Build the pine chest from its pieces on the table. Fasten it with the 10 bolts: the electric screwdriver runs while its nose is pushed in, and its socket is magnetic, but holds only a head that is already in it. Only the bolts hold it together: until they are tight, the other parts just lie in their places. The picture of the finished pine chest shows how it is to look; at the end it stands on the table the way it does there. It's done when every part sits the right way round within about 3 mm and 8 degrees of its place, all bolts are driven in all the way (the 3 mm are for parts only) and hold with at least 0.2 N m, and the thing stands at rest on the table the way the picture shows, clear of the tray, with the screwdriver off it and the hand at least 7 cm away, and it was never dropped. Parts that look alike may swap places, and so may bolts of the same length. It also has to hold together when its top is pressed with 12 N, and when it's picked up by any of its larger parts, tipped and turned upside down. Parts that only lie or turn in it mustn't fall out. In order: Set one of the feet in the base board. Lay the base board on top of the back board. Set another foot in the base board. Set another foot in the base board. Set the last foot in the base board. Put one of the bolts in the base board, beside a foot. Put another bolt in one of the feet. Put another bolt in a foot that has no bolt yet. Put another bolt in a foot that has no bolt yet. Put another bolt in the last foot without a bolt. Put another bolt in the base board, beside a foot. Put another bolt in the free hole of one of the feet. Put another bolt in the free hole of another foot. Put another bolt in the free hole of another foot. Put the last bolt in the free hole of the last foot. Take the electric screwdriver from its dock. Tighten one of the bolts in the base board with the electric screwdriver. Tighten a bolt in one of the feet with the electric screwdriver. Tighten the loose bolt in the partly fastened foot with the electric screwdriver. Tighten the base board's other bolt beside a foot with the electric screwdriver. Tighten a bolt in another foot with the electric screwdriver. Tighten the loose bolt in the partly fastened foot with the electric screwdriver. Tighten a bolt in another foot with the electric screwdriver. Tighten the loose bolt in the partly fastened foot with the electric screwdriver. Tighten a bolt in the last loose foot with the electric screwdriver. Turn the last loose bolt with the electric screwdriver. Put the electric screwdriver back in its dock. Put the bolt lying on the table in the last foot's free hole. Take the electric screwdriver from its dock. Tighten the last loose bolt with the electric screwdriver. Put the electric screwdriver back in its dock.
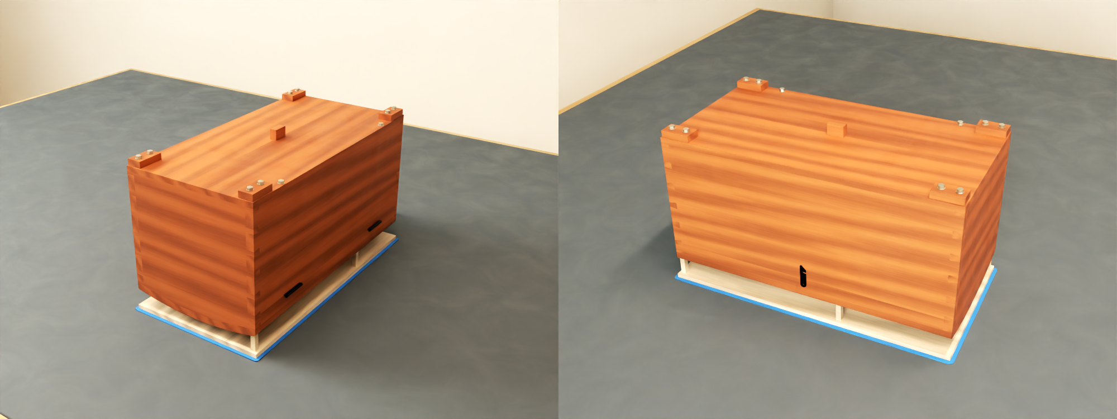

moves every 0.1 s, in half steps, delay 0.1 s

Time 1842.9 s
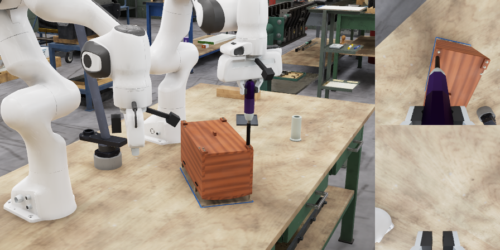C519 R469619549500600499515499401011e382527622 L546606633500600501409500458028e503534744

hold
L500504500
L500498500
L500502500
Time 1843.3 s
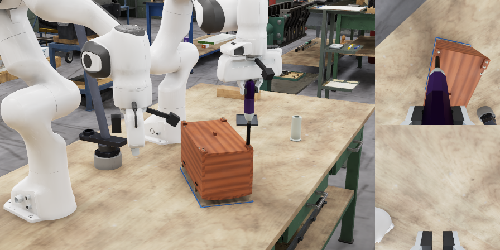C519 R469619549500600499515499401011e382527622 L546605633500600501409500458028e503534744

L500510500
L500512500
hold
L501506501
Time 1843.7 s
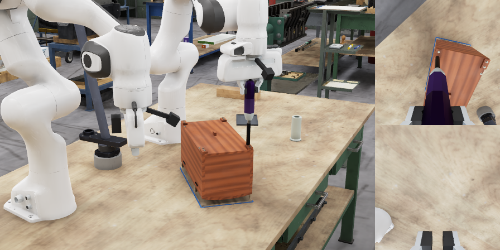C519 R469619549500600499515499401011e382527622 L546606633500600501410500457028e503534744

L501502501
L500496500
L500490500
L497482503
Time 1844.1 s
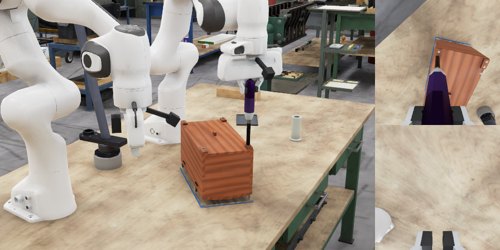C519 R469619549500600499515499401011e382527622 L546605633499600500409500458028e503534744

L497474505
L495476507
L498488507
L498492504
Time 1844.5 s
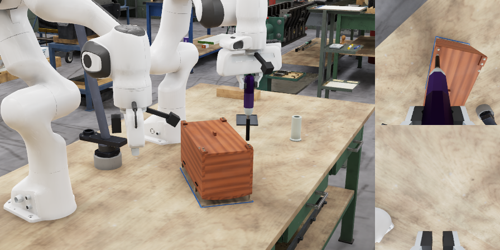C519 R469619549500600499515499401011e382527622 L546601635500600500409500458028e501533746

L500496503
hold
hold
hold
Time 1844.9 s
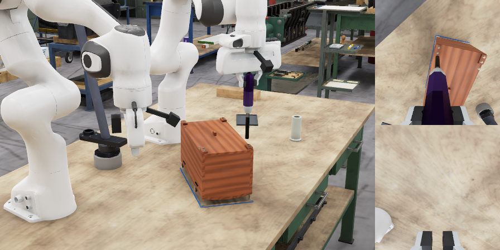C519 R469619549500600499515499401011e382527622 L545601635500600500409500458028e501533746

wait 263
L500498503
L502496506500498500500
L510492518500494500500
L517492531500492500500
L524492548500488500500
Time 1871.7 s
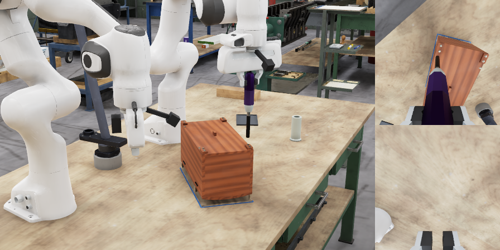C519 R469619549500600499515499401011e382527622 L547600639500600500411500455028e500532748

L529494563501484501500
L538496579500478500500
L542500589500476500500
R500500500 L545504596501474499500
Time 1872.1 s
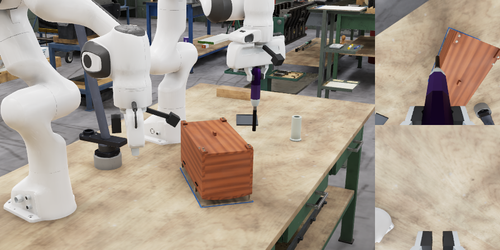C519 R469619549500600499515499401011e382527622 L555599654499600500418499442028e495529757

L548508602503472500500
L551508602501472501500
L551510602500472500500
L549510601500472500500
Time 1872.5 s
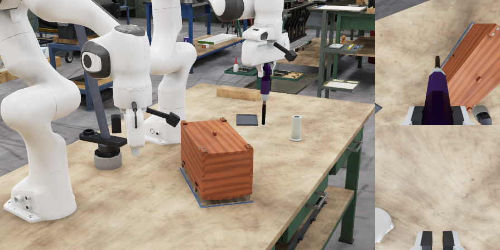C519 R469619549500600499515499401011e382527622 L565602676499600500432499427028e489527765

L548510602501470499500
L549510603501470499500
L548512602500470500500
L548512602501468501500
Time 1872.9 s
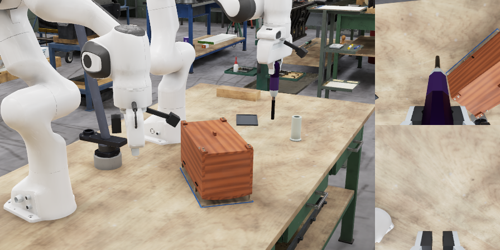C519 R469619549500600499515499401011e382527622 L576604697499600500450499414028e485526771

L546512603503466500500
L547512600501466499500
L547512598500466500500
L547512598500464500500
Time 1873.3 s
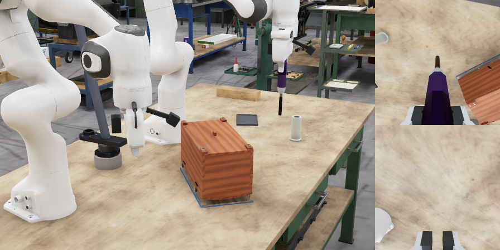C519 R469619549500600499515499401011e382527622 L586607718499600500473500404028e484526774

L547512600500460500500
L548512599501460499500
L549510601501458499500
L548512599500456500500
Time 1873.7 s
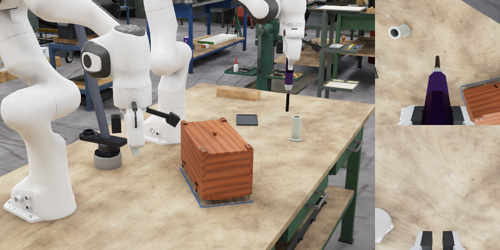C519 R469619549500600499515499401011e382527622 L596610740499600500503500400028e486526775

L548512599500454500500
L544516592501456499500
L539520583501458499500
L532530566500466500500
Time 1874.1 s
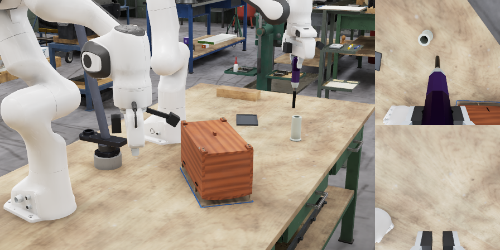C519 R469619549500600499515499401011e382527622 L605614759499600499535500406028e492526775

L524540551500472500500
L516550534501482499500
L509558519501488499500
L502564506
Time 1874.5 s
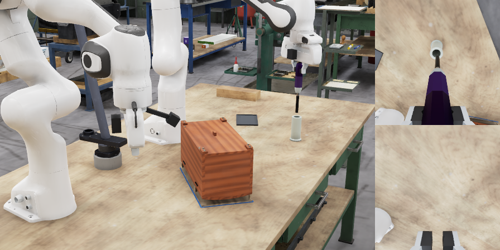C519 R469619549500600499515499401011e382527622 L609624767499600499550500413028e499527775

L500568500
L499564499
L499560499
L499550499
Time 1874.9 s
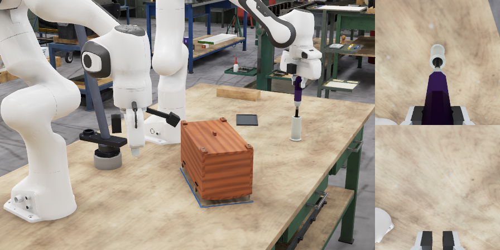C519 R469619549500600499515499401011e382527622 L609638768499600500550500413028e506529773

L499542499
L501530499
L500524500
L500518500
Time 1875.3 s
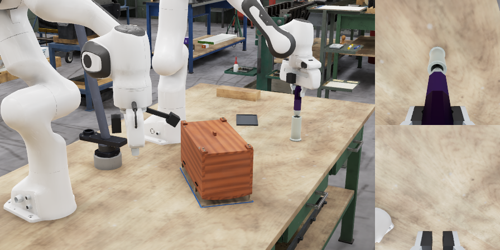C519 R469619549500600499515499401011e382527622 L609646767499600500550500413028e510530772

L500512500
L500508500
L500506500
L500504500
